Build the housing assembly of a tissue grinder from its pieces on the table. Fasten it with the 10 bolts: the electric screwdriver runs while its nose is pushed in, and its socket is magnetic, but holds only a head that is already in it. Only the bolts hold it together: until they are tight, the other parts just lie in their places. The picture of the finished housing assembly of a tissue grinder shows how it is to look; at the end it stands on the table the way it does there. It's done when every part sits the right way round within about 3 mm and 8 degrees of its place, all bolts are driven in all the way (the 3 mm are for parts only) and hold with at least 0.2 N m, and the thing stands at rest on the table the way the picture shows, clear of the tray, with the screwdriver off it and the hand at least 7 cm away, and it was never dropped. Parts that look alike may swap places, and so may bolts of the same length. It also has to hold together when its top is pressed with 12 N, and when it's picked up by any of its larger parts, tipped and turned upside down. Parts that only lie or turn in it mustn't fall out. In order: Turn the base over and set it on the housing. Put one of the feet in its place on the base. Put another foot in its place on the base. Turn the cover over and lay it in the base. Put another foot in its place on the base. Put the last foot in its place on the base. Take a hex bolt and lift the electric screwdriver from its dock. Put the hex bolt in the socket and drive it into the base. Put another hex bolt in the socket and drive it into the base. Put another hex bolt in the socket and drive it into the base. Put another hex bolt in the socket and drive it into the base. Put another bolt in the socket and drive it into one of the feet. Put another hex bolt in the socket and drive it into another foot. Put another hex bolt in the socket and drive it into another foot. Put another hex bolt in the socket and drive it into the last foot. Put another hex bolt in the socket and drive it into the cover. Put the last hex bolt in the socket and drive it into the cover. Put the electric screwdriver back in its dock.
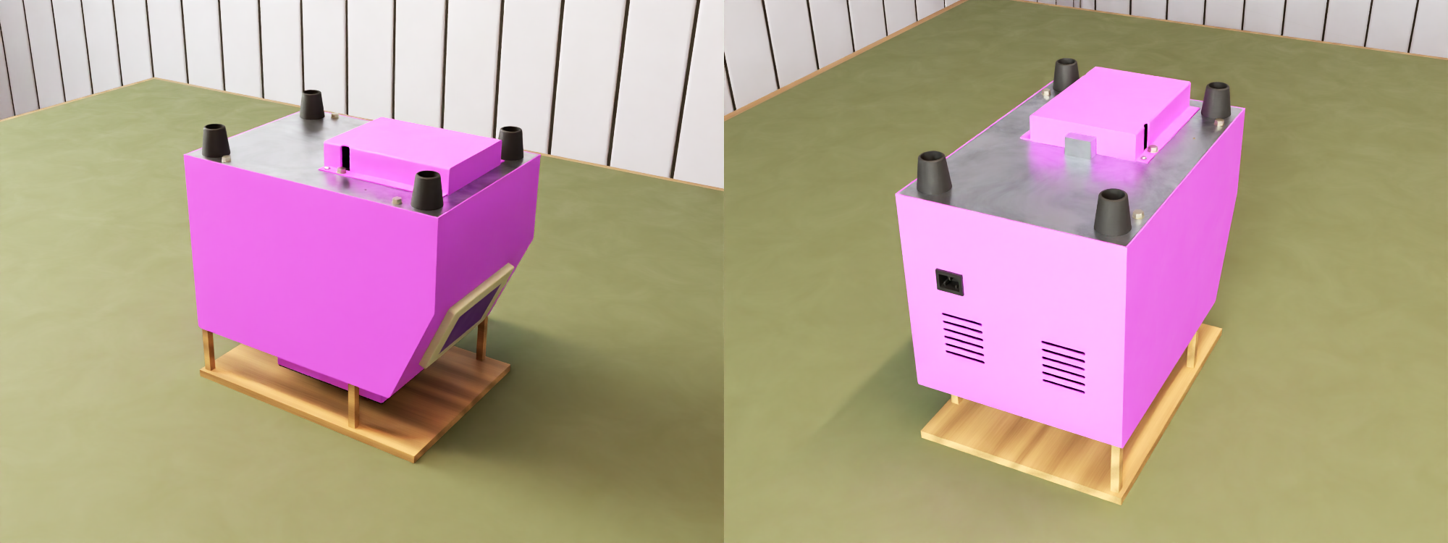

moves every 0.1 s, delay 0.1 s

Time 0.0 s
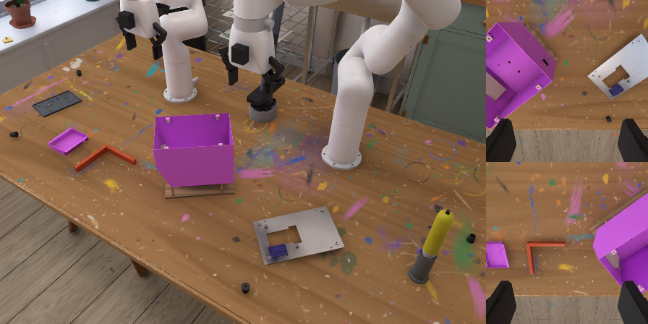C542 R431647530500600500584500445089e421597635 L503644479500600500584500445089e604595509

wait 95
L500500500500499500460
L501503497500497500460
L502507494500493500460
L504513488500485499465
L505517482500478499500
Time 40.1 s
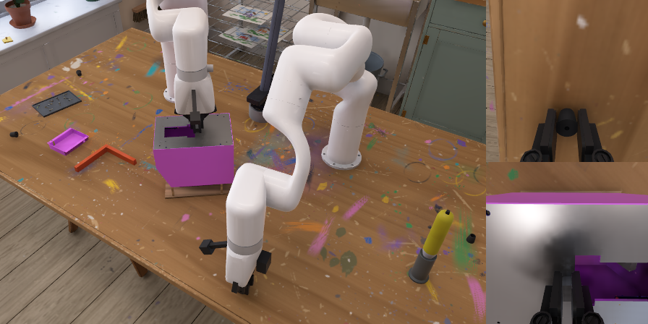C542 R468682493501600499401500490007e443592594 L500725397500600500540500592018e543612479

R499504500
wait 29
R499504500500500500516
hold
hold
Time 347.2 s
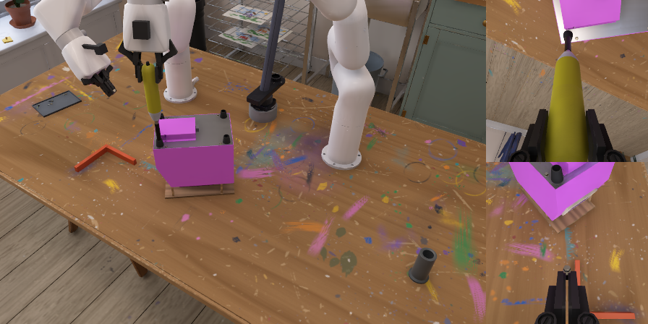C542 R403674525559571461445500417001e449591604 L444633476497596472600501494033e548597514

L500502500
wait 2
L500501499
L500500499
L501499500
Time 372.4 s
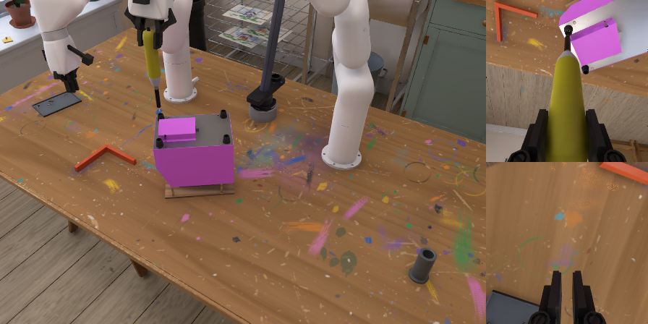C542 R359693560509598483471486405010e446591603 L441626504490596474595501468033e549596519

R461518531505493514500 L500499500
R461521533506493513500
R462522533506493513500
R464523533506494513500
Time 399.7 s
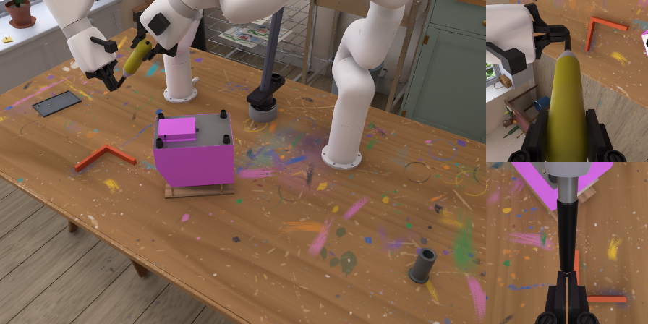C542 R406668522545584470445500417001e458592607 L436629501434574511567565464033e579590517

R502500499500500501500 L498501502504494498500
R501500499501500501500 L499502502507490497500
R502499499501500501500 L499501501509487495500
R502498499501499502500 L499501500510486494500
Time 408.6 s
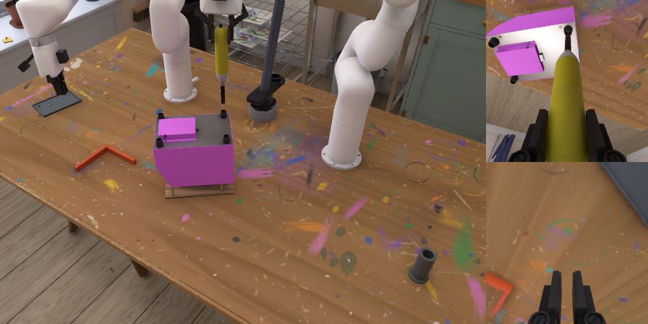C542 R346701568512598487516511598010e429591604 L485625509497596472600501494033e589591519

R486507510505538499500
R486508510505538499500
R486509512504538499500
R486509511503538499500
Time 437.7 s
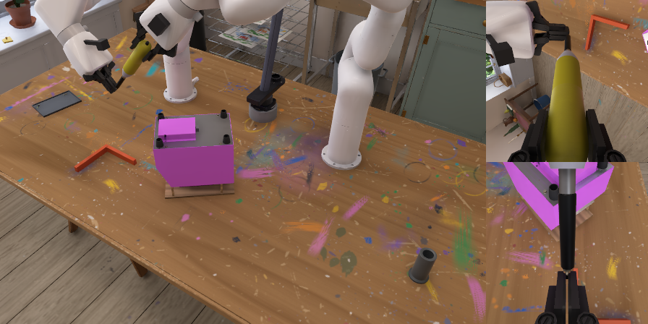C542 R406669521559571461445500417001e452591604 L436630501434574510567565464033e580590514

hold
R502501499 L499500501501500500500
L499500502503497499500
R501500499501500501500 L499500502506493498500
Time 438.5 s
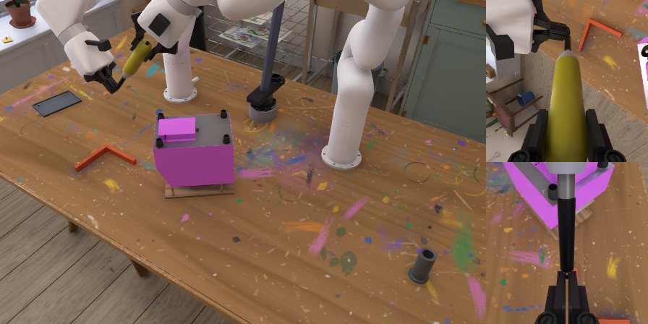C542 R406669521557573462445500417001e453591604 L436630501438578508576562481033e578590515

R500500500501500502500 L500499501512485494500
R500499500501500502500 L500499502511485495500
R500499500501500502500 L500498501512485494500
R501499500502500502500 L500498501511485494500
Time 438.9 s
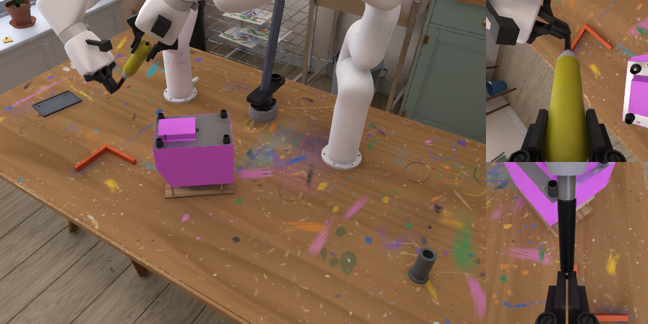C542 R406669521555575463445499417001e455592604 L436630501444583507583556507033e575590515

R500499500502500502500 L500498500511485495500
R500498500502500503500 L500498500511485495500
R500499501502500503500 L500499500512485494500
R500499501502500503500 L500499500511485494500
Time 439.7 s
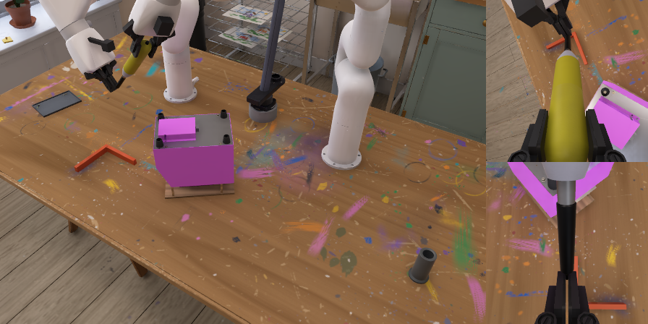C542 R406668521549581467445500417001e459593604 L437630502457590512577530556033e567591516

L499498500511485494500
L500498500510485494500
L500498500510485494500
L500499500510486495500
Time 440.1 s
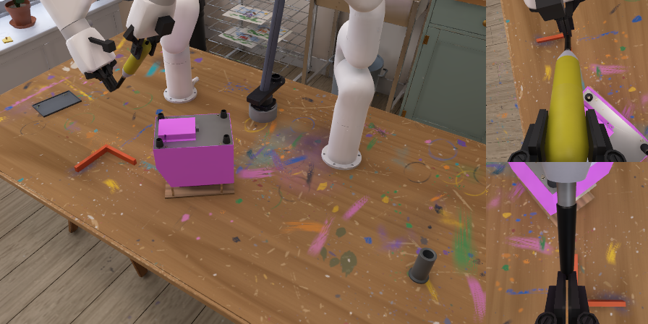C542 R406668521548582468445500417001e459593604 L437630502463591516565513575033e562592515

R500500500 L500499500507489496500
L500499500504492498500
L500499500503496499500
hold
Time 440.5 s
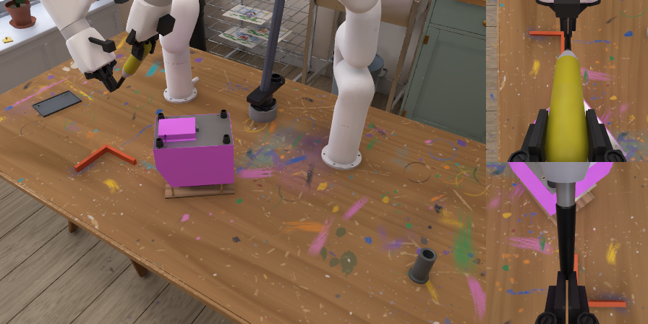C542 R406668521548582468445500417001e459593604 L437630502466592521553500585033e560593515

hold
hold
hold
hold
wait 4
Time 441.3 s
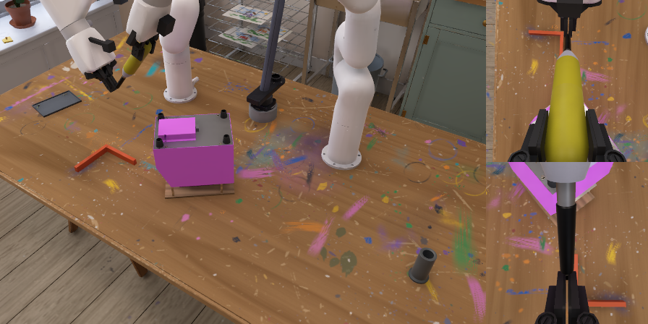C542 R406668521548582468445500417001e459593604 L437630502467592521552499585033e559593515

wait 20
R500501500500500501514
R500501500500500501504
R500501500 L500498499
R499501501 L500496499
R497503502 L502494498
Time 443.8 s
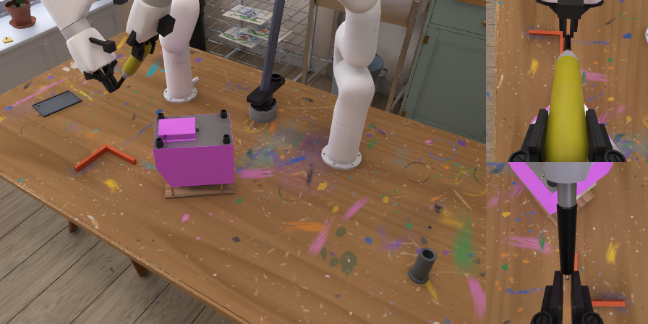C542 R406668521547582468445500417011e460593604 L437630502467592521552499585033e559593515

R494506503 L504493498
R491510505 L508490496499501500500
R487513509 L513487493496504500500
R482516515 L519484490494507500500
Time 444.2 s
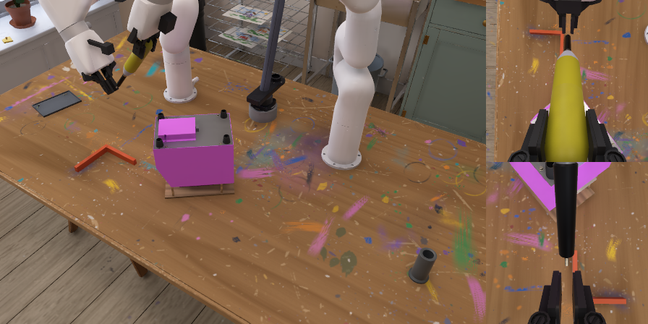C542 R404671523547582468445500417010e458592604 L438628501467592521552499585033e560592515

R476516522 L524484487491511499500
R471516528 L528485485488515498500
R469516534 L533486484485518497500
R468517536501501499500 L536488483484520496500
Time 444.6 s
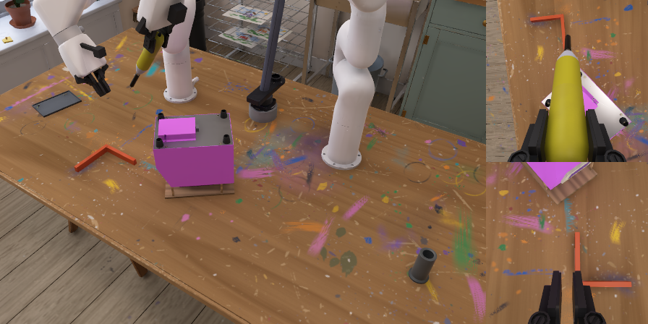C542 R395677531547582468445499417010e451591603 L448622496472595513565509576033e565591515

R467517536503504499500 L537492483484522495500
R470516531505509499500 L535497485485522493500
R473512528508514498500 L534497486485522493500
R479510523512520496500 L533501488485522492500e520499498
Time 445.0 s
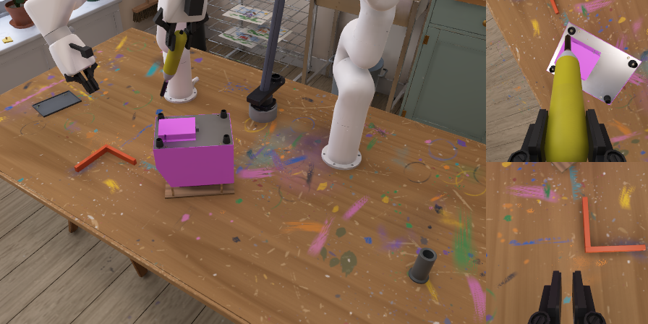C542 R381684545547582468440503420010e443590603 L463619489481598498585518549033e573590515

R483509518515526495500 L532505490486522491500
R485509516517531495500 L532508490487522490500
R487508514517533495500 L531510490489520490500
R486507513516534495500 L528511491490517491500
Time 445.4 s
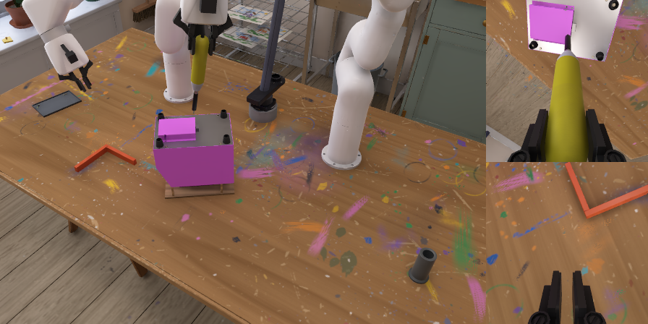C542 R374689554542585469417522448010e440590604 L476620484490598483598513517033e582590515

R487507514516534494500e503500496 L523511493493513493500
R487506514515535494500 L517510495495509495500
R489506513514535495500 L512508496497505497500
R489506514514535495500 L506504498499502498500
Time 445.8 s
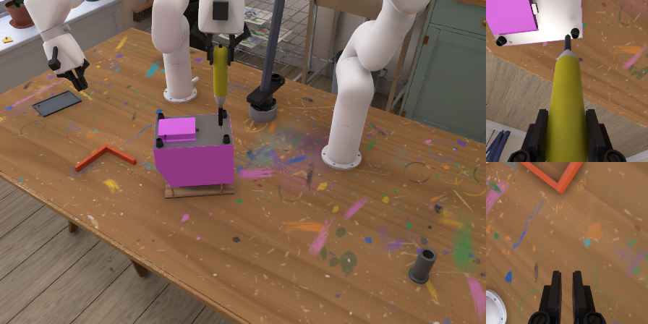C542 R368691559534589470407536500010e440590603 L486625481496596473600503496033e590591514

R487506513513535495500
R486506513512536496500
R487507514511536496500
R488507514510536496500
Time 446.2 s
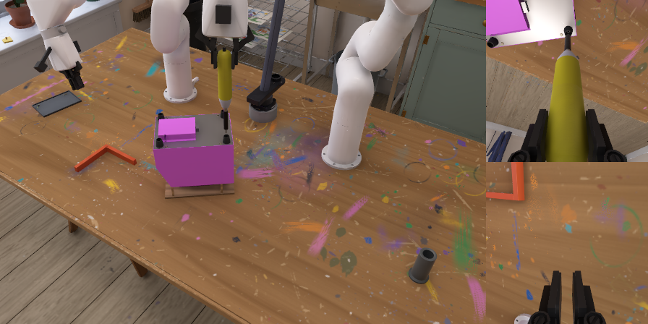C542 R362695566525593472427537557010e441590602 L488626480497596472600501495033e591591514

R488507515510537496500
R489507515509537496500
R489506514508537496500
R489507514508538496500e500500496
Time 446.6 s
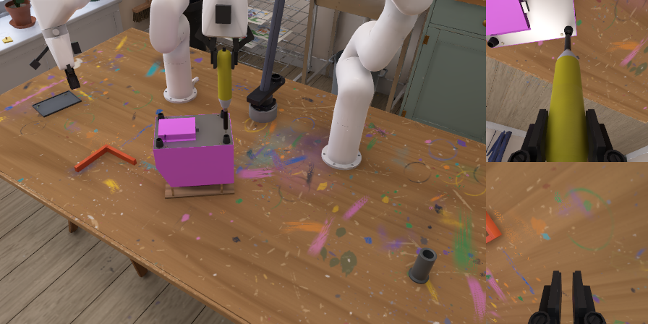C542 R358697571518595474463531587010e441590602 L488626480497596472600501495033e591591514

R488507513507537496500
R488507512506537497500
R487507514505538497500 L500499500499501499500
R487507514504538497500
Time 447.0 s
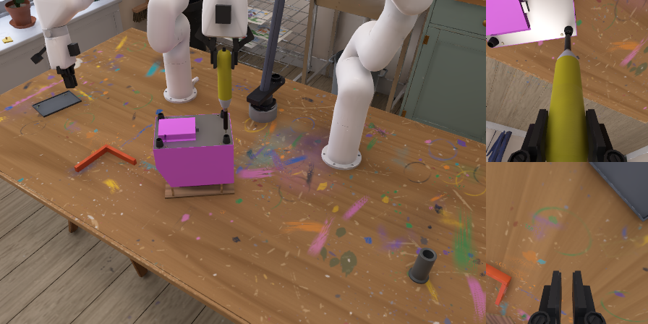C542 R353700577510597476516522596010e440590601 L488626480497596472600501495033e591591514

R488508514504538497500 L500499501500500500500
R489509514503538497500
R488507515502539498500
R488507516501538498500
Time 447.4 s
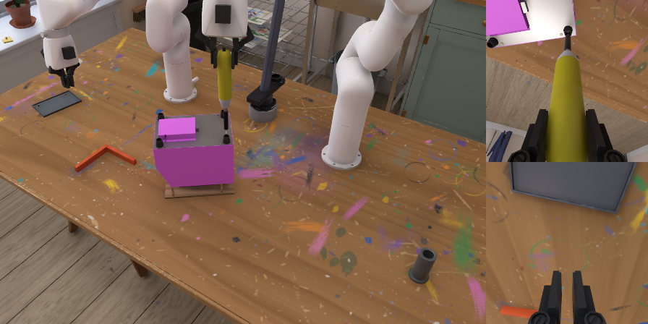C542 R347703583501598478569515570010e437590602 L488626480498596472600501494033e591591514

R489508514501539498500
R489508513500538499500
R489509513499538499500
R489509514498538499500
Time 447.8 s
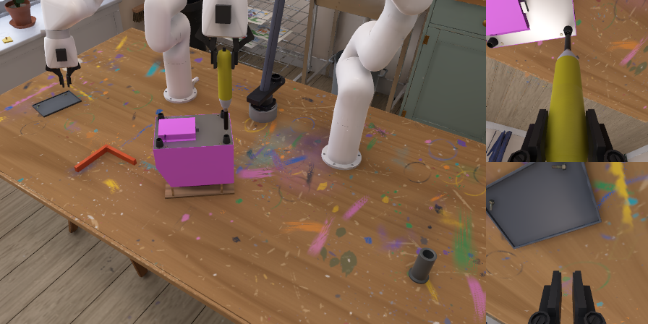C542 R343706588494598480595512529010e435591603 L488626480498596472600501494033e591591514

R489510514498538499500
R487509513497537499500
R487510513496538500500
R488510513495538500500
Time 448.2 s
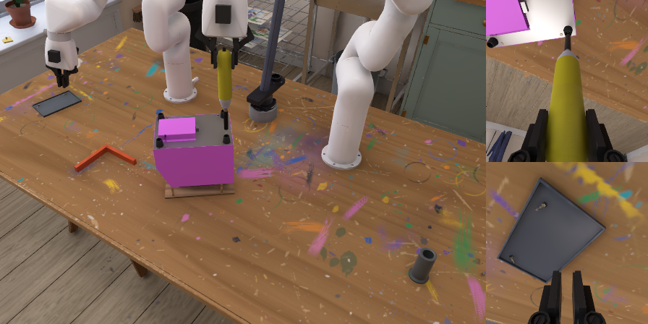C542 R338710594486597483596510476010e431591605 L488626480498596472600501494033e591591514

R489510513494537500500
R489511514494537500500
R489512513494535500500
R489512510495528501500e484504514
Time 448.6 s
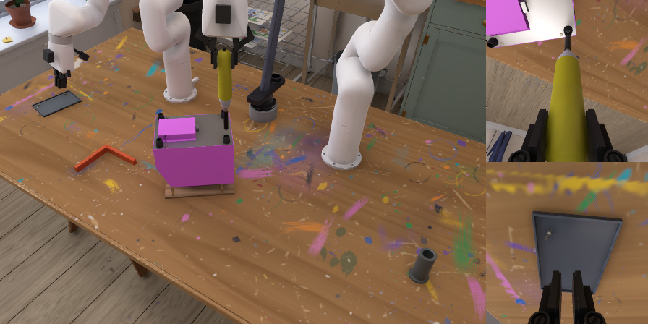C542 R333715600478596485569505428010e425592609 L488626480498596472600501494033e591591514

R490511511495523501500
R493509507496515501500
R495506506498509501500
R498504504500504500500
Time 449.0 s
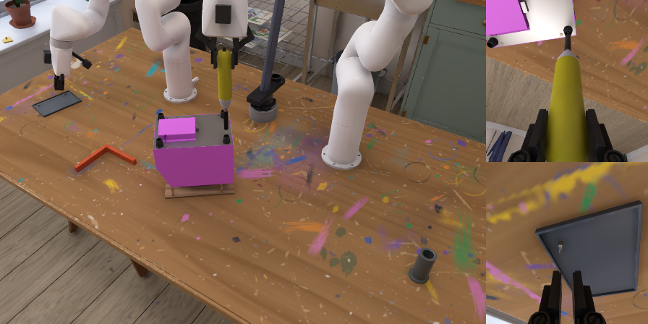C542 R329719604472595487540499408010e418594614 L488626480498596472600501494033e591591514

hold
hold
hold
hold
hold
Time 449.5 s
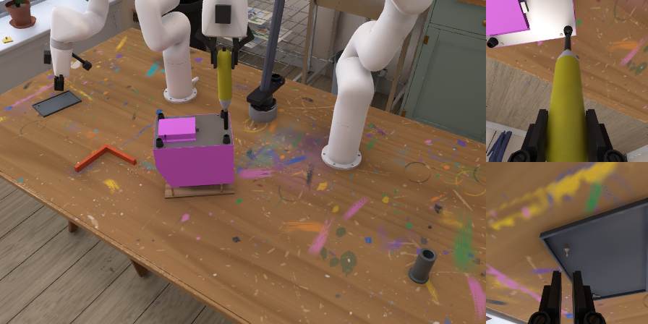C542 R329720605472595488538500408010e418594614 L488626480498596472600501494033e591591514

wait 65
R500501500
R500503500 L500501499
R500506500 L500503499
R499509500 L501506499
R499511501 L501507499
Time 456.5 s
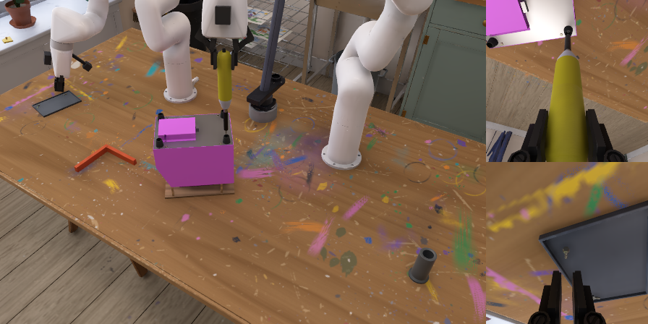C542 R329721605472595488538500408010e417594615 L488627480498596472600501494033e591591514

R500511501 L501508499
R500509500 L501507500
R501507500 L500505501
R501505499 L500504501
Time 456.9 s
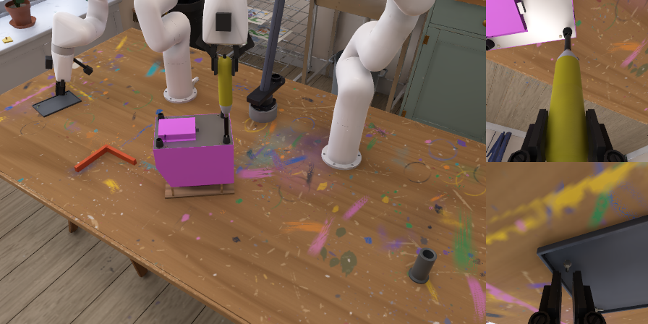C542 R328726605472595488538500408009e412596617 L488631480498596472600501494033e593592514

L500503500
R501505499 L500502500
hold
R501504498499501500490
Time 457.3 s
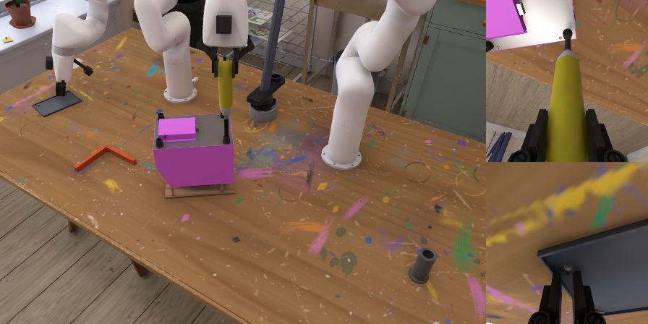C542 R328726605472595489538500408009e412596617 L488632480497596472600501494033e593592514

hold
L500502500
R502504499500499499500 L500503500
hold
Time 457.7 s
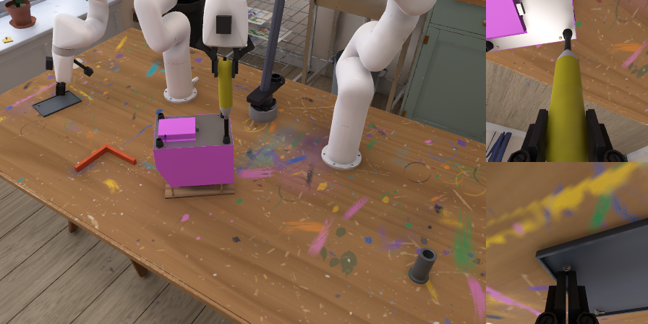C542 R328726605471595489537500407001e412596617 L488632480498596472600501494033e593592514

R502504499 L500502500
hold
hold
hold
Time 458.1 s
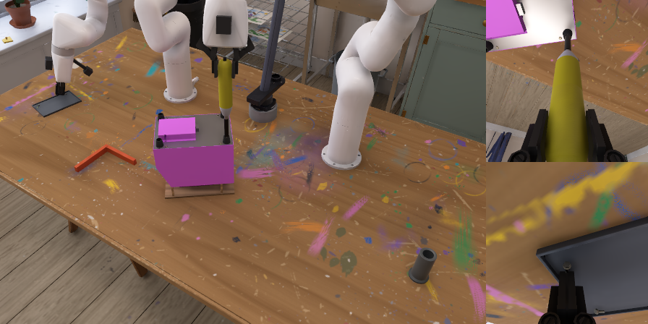C542 R328726605472595489538500407000e412596616 L488632480498596472600501494033e593592514

hold
hold
hold
hold
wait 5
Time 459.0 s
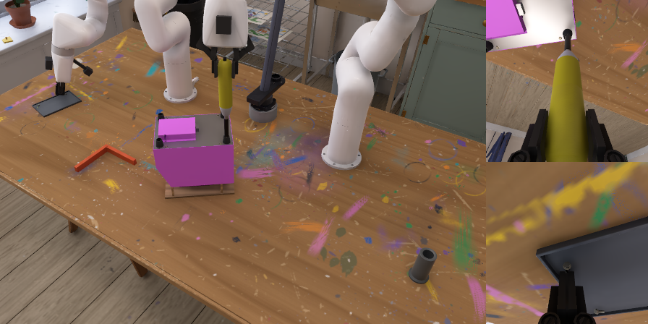C542 R328726605472595489538500407000e412596616 L488632480498596472600501494033e593592514

hold
hold
hold
hold
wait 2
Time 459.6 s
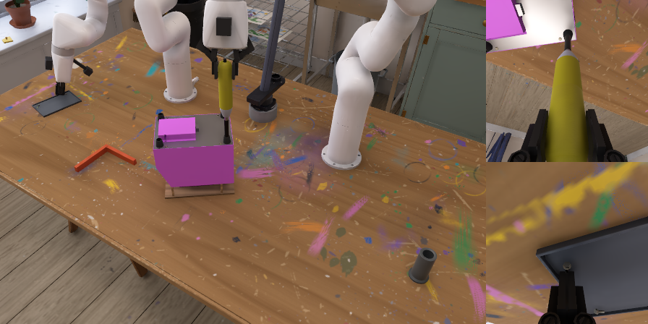C542 R328726605472595489538500407000e412596616 L488633480498596472600501494033e593592514

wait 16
R502505500499500500514
R502505500499500500504
hold
R502502501 L500498500
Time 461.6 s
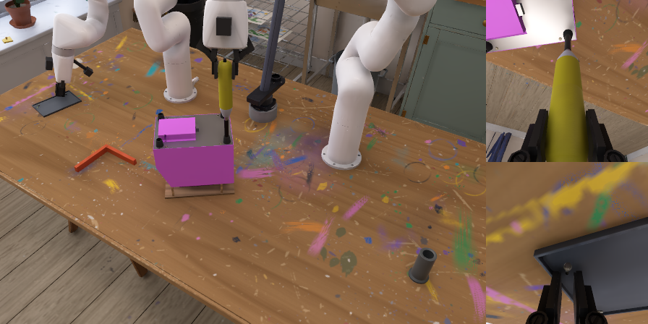C542 R328726604471595488538500408019e412596617 L488633480498596472600501494033e593592514

R502500502500501499500
R501497500 L499497500
R499492500501499500500
R498488499503498499500 L499498501
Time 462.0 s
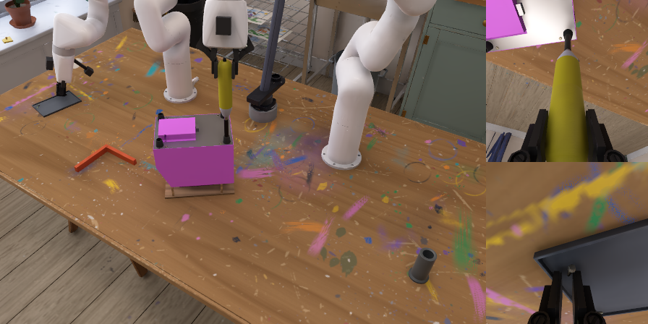C542 R329726605472595488538500407010e412596616 L488632480498596472600501494033e593592514

R497485496506495498520
R495485493510491497500 L499499501
R493487490515486495500
R490489485520481492500
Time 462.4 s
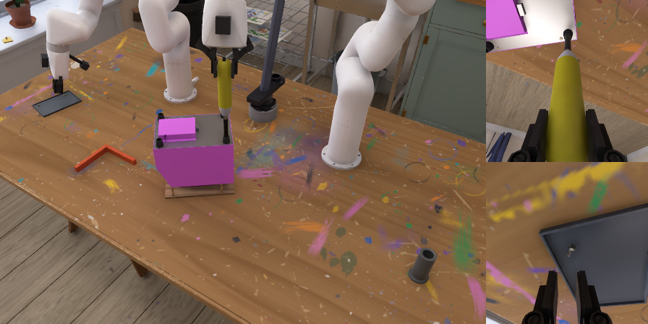C542 R328720603476597496547508412022e416594612 L488632480498596472600501494033e592592514

R488491483524479489500 L501499500
R485493480526477486500 L501499499
R483494479526476484500e468514490
R484496478524476481500
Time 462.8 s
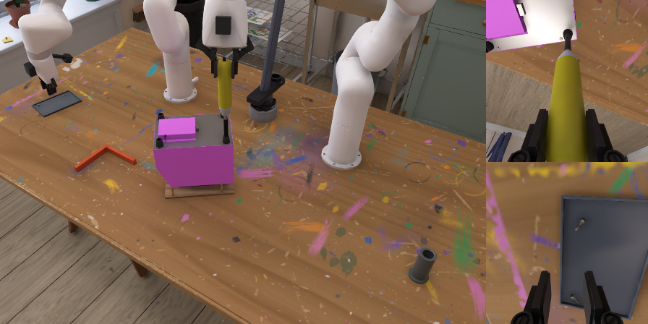C542 R322717596488597523573524437030e412596608 L488632480497596472600501494033e593592514

R485498478522478480500
R485501478521479478500
R488505482519481479500
R490508486516484481500
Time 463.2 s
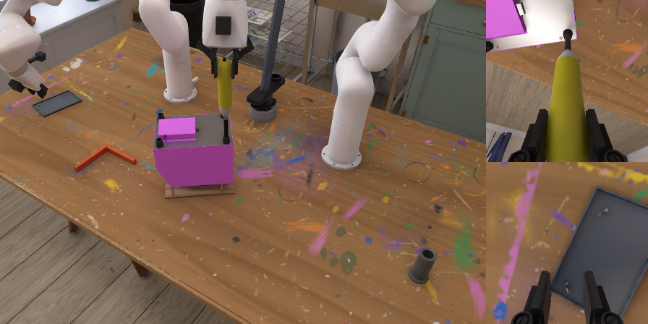C542 R315716587504585553596512473030e392608599 L488632480498596472600501494033e593592514

R493509490511489485500
R495508495507494490500
R497506497504496494500
hold
